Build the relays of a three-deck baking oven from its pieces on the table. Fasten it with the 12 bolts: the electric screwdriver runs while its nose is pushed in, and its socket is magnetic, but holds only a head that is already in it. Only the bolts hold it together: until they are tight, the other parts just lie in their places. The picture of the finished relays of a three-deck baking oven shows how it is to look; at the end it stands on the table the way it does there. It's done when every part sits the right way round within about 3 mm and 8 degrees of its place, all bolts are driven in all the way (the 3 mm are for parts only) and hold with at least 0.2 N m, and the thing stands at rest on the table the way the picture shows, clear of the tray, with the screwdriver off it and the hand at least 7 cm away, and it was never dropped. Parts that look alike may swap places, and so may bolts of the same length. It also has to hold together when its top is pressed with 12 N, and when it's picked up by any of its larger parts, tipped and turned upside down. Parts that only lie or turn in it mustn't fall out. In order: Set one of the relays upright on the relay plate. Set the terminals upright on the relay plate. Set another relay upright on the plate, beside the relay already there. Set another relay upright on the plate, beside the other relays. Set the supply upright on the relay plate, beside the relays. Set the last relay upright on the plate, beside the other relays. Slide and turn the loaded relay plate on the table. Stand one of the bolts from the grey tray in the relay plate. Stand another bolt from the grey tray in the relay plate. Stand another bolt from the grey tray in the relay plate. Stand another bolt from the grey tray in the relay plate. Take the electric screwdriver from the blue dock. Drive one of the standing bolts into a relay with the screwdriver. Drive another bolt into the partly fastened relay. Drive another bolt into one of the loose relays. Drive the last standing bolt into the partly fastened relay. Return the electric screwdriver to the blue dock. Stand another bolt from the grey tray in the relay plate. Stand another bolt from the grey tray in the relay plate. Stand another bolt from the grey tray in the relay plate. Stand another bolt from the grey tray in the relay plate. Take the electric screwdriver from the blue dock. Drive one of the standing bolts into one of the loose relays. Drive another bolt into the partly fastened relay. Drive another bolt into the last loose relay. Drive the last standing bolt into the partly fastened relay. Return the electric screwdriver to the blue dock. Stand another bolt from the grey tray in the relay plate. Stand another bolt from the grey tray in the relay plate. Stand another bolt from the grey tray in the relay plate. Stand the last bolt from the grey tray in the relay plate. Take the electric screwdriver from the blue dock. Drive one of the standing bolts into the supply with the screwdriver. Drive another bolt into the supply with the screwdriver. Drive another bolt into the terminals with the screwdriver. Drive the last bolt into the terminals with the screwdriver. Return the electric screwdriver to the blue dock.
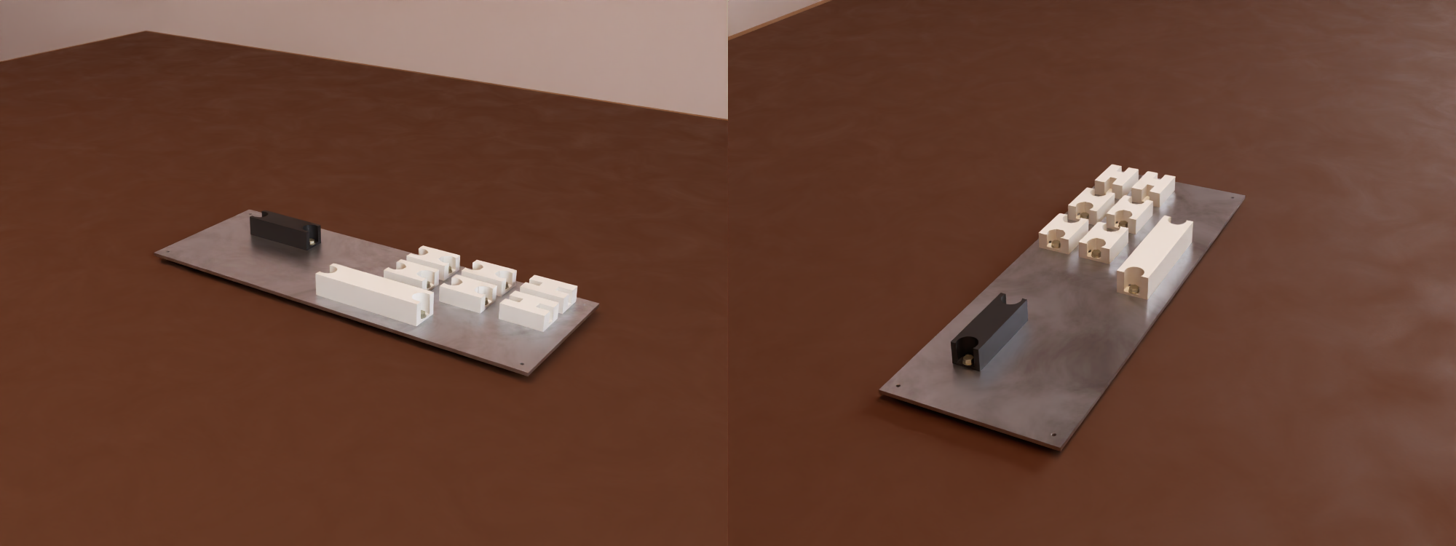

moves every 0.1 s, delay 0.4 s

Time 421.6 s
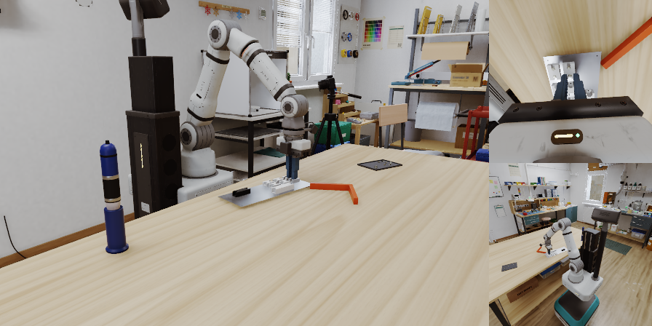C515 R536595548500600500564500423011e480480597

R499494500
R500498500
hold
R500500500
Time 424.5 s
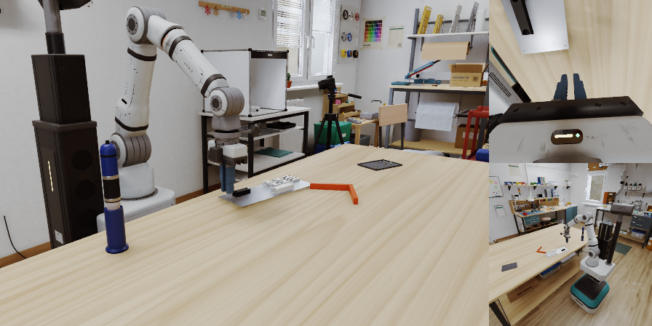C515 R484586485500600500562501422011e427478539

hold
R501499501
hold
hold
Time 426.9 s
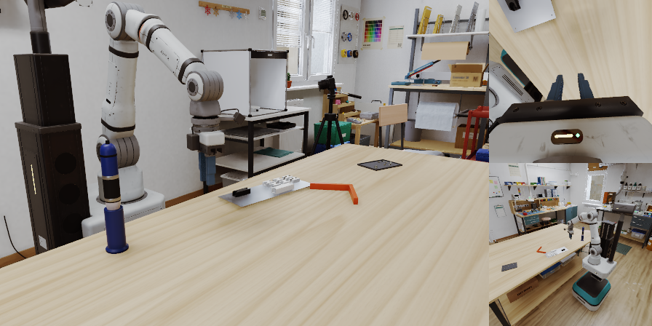C515 R473574474500600501546500411028e413476534

R473471479500529501500
R472471479500529500507
R471472478499530500500
R472474476500530501508
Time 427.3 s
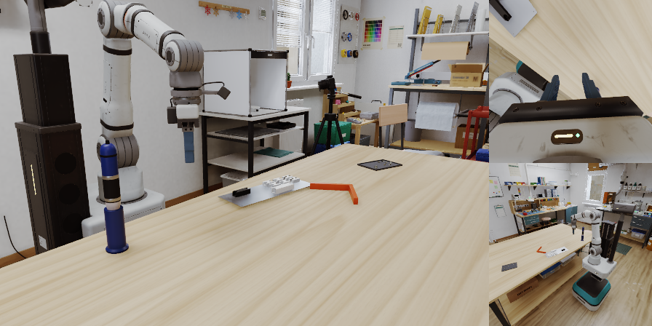C515 R463558466501600501511500401044e407474537

R472477475500530501500
R472482475500530500508
R470488478500530500500
R471495479500529501500
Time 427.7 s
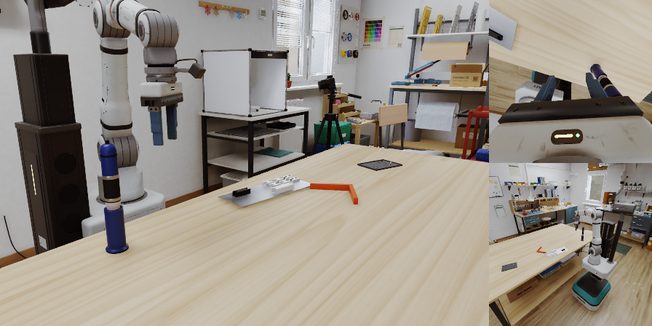C515 R451546457501600500469501405059e404474537

R473503479500527501500
R476510480499525500500
R482517484499519500500
R488521489500513500504
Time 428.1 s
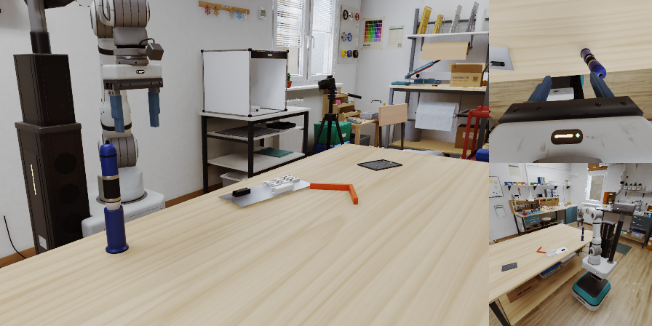C515 R439538448501600501431501428075e403474533

R494523494
R497522498500502501500
R500517500500500501497
R501511500
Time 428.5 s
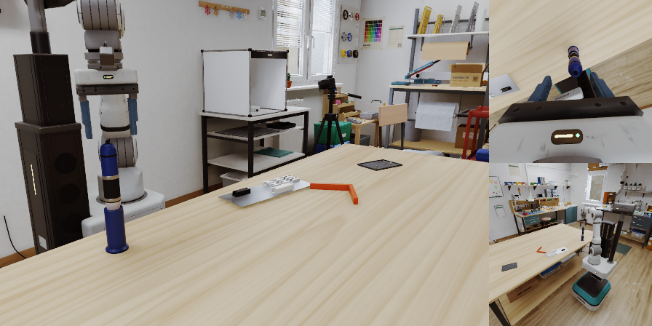C515 R429541440501600500410501456075e402475528

R500505500
hold
hold
hold
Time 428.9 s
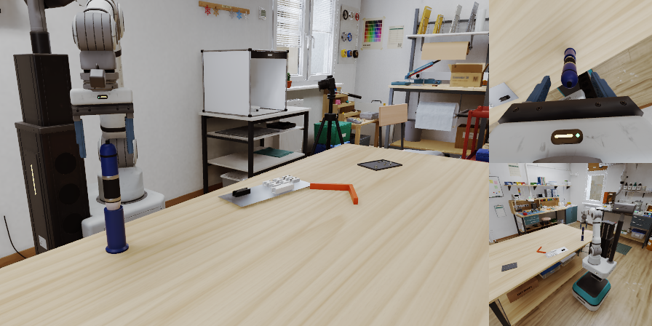C515 R427550438500600501408500462079e402476526

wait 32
R500501500
R500504500
R501508500499501500496
R502512500
R502514500500500500485
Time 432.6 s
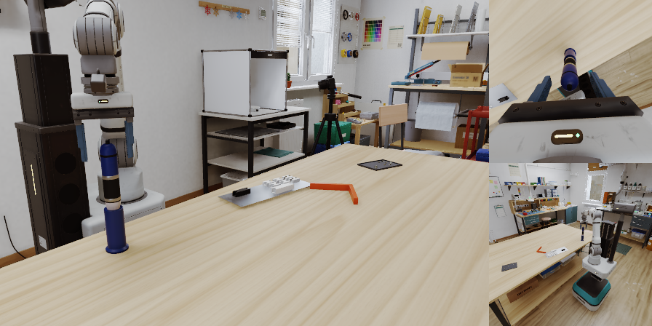C515 R427551438500600500408500461076e402476526

R501514499
R501513499500500500485
R501512499
R501510500
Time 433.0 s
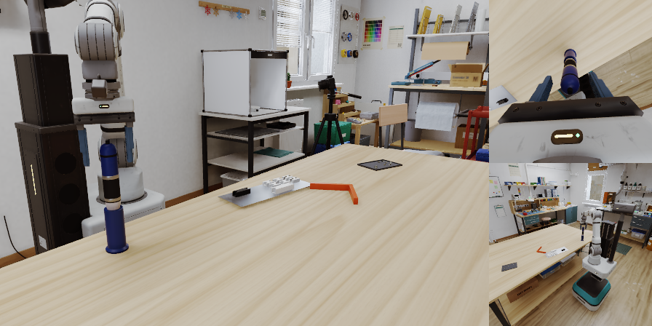C515 R428555438500600500407500462072e402476526

R500508500
R500505500
hold
hold
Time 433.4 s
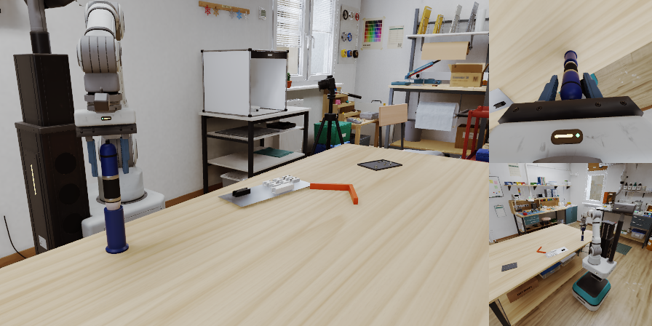C515 R428560438500600500408500462048e403477524

R500500500500500500460
R500500500500500500460
R500500500500500500460
R500499500500500500460
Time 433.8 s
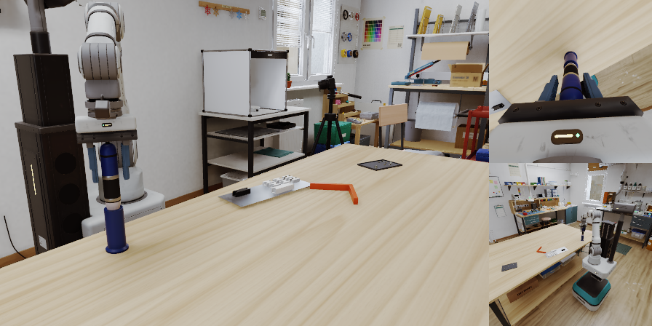C515 R428563437500600500408500462048e403477523

R500500500500500500463
hold
hold
hold
hold
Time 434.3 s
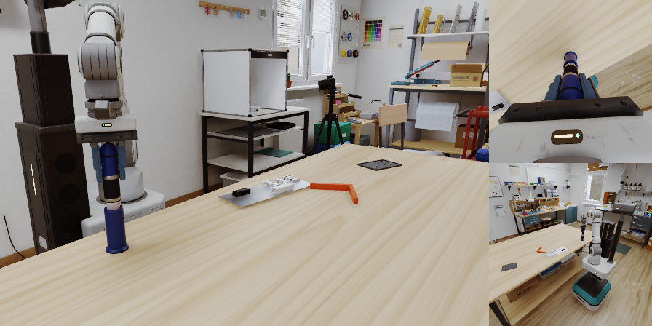C515 R428563437500600500408500462033e403477523

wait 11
R501496500
R502491500
R503480501
R502468502
R500458501
R498453501
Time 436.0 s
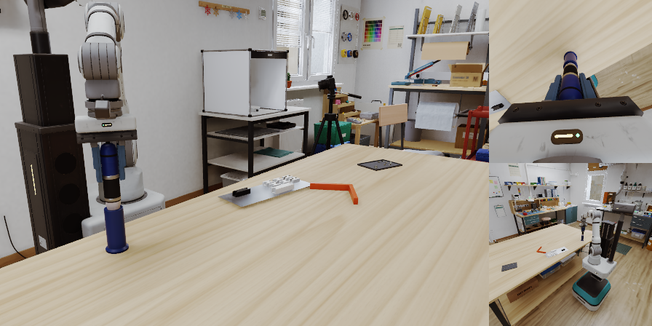C515 R428562437500600500408500462033e403477523

R501456504
R507462507
R515474515
R521485523
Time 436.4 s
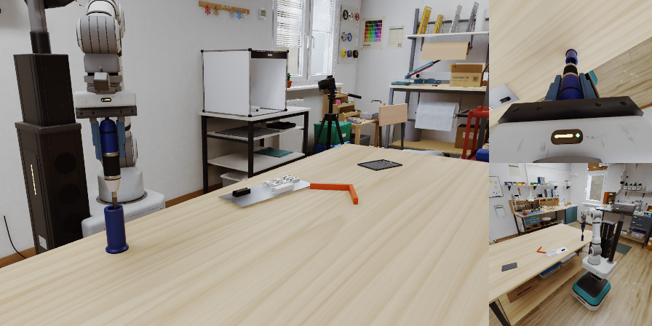C515 R429548438500600500408500462033e402476526

R527494532
R532500536
R534504537
R534505537
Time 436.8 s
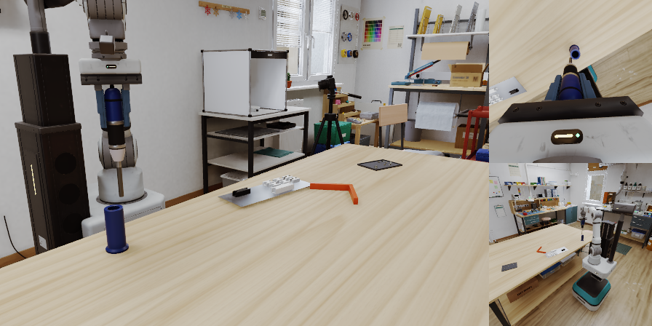C515 R433535442500600500408500462033e402475529

R533506537
R532506536
R532507536
R532506536
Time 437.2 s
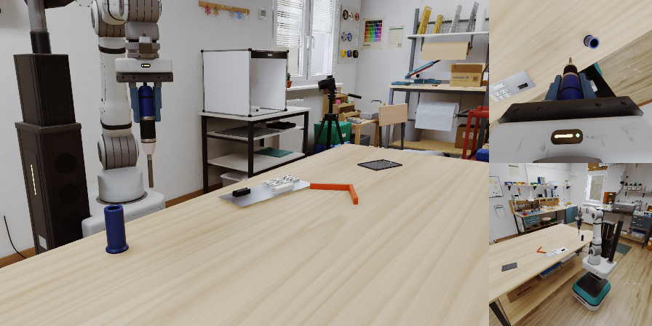C515 R446535457500600500408500462033e402473538

R533506537
R533506537
R534506538
R534505538
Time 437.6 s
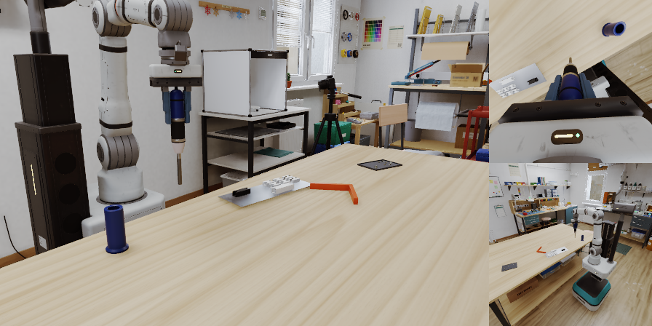C515 R460539472500600500408500462033e401473544

R535505539
R536505540
R536505541
R535505540
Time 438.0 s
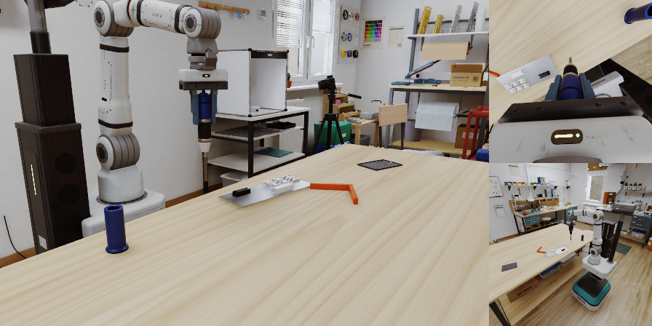C515 R474541488499600500408499462033e402473546

R534505539
R534504538
R535504537
R535505536
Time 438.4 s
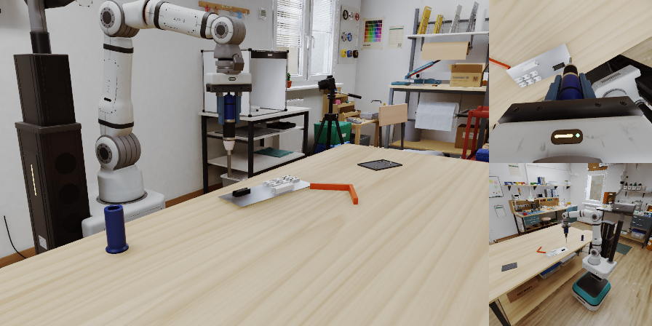C515 R489544504499600500408499462033e406473546

R535507536
R536507538
R536507539
R535506539
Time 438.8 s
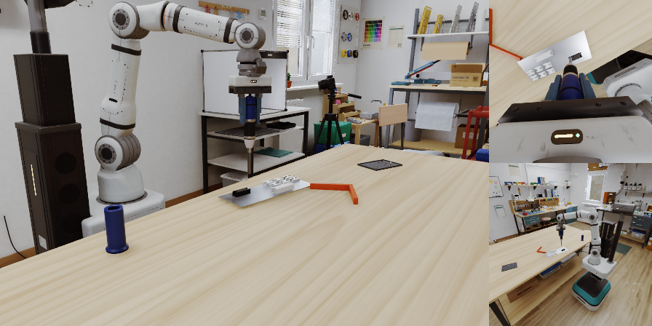C515 R503546520499600500408499462033e413474546

R534507538
R533508535
R529509530
R524507525
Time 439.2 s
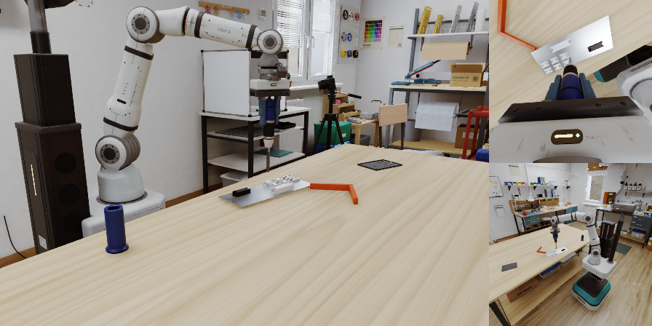C515 R518549536499600500408499462033e425477548

R515505517
R508504510
R502502503
hold
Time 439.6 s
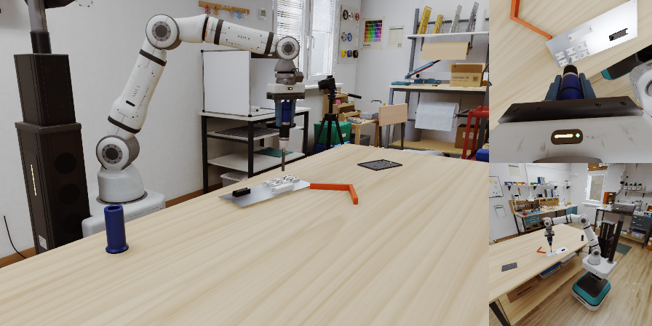C515 R531553550499600500408499462033e437482551

R500499500
hold
hold
hold
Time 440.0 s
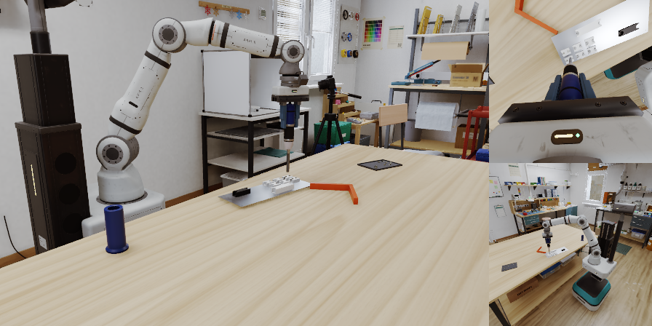C515 R534555554500600500408500462033e441484553

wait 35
R499500501
R497502502
R496504504
R497506504
R498506503
R498504502
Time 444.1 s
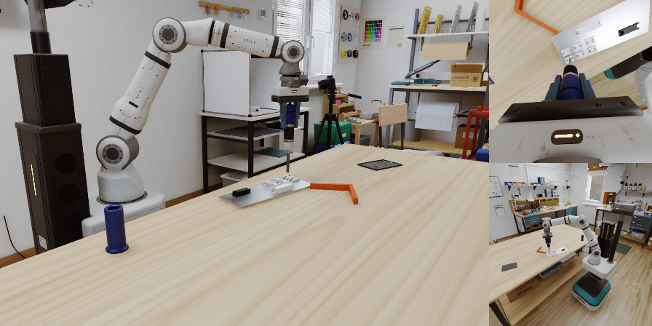C515 R534555554500600500408500462033e441484553

hold
hold
R500499500
hold
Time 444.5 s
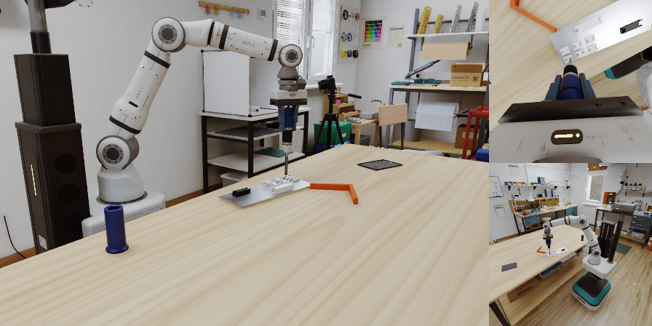C515 R533558555500600500408500462033e441484553

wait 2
R500499500
R501501500
R501503499
R500502499
R500502500500494499500
R500500500500481499500
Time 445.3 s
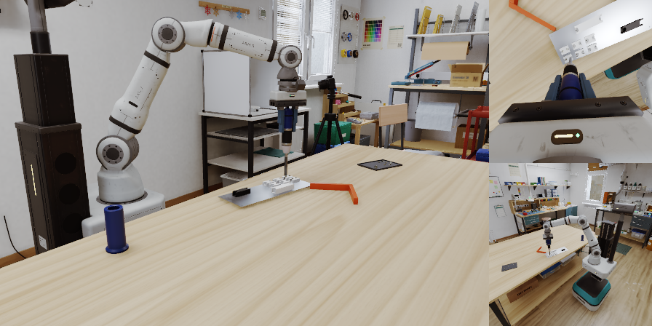C515 R532558555500600500408500462033e441483553

R500500500500468500500
R500500500500459500500
R500500500500457500500
R500500500500461500500
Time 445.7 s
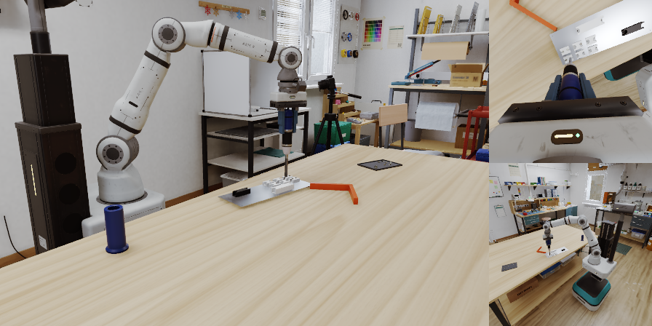C515 R533559555500600500410500456033e441484553

R500500500500475500500
R500500500500501500500
R500500500500524500500
R500500500500539500500
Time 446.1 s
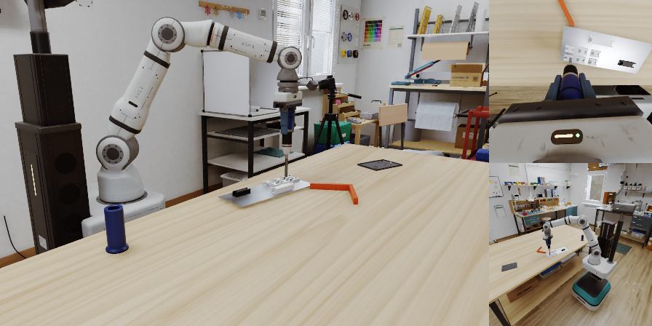C515 R533559555500600500449500414033e441483553

R500500500500544500500
R499500500500541500500
R500500500500532500500
R500500500500518500500
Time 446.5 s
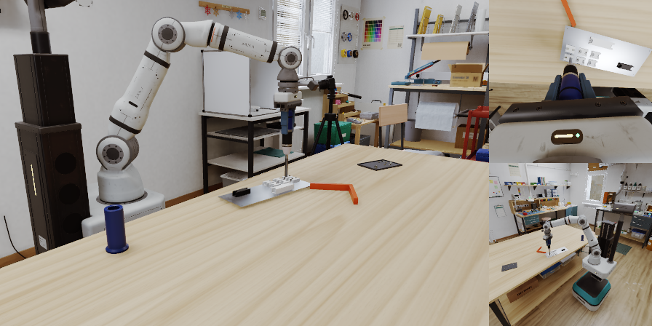C515 R533559555500600500441500419033e441484553

hold
hold
hold
hold
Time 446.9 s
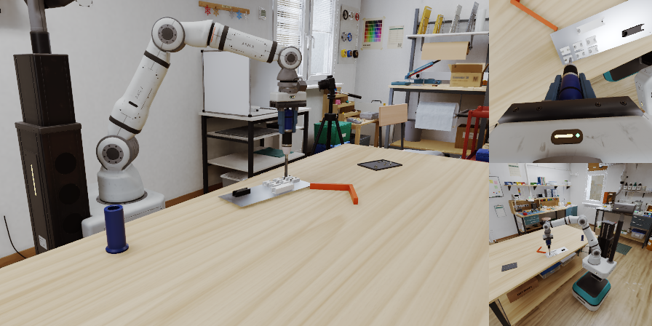C515 R533559555500600500408500460033e441484553

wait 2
R500497500
R500491500
R499488499
R499490499
R497494497
R494496495
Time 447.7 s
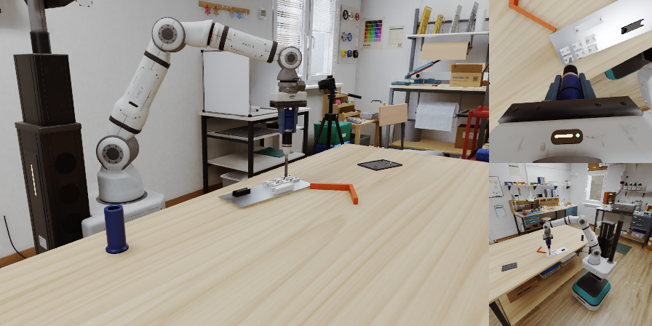C515 R533559555500600500408500462033e441484553

R491497492
R490499492
R492501493
R494502495
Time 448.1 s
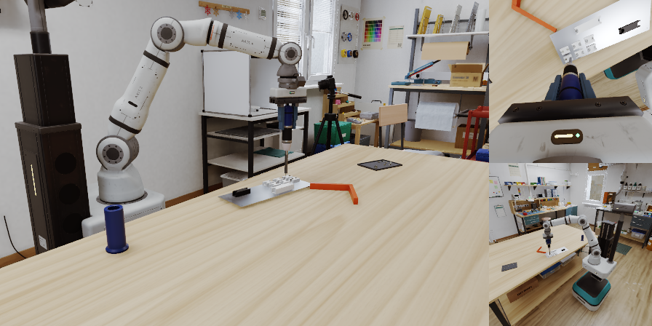C515 R532556555500600500408500462033e440483553

R497502497
hold
hold
hold
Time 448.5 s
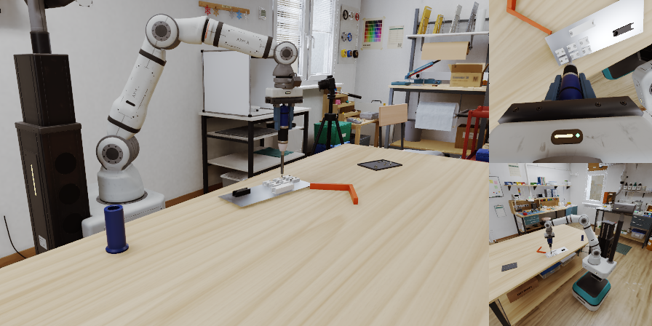C515 R529556552500600500408500462033e436481552

hold
hold
hold
hold
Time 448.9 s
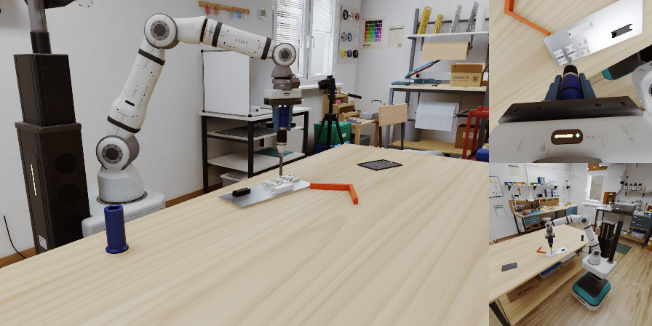C515 R528557551500600500408500462033e436481552

hold
hold
hold
hold
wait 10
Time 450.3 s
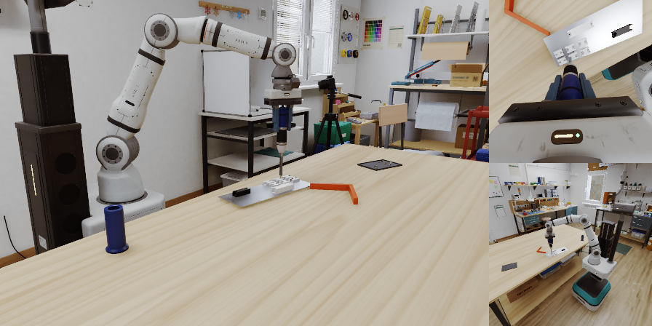C515 R528557551500600500408500462033e436481552

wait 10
R499500501
R499503501
R500504502
R500504501
R500504500
R499504499
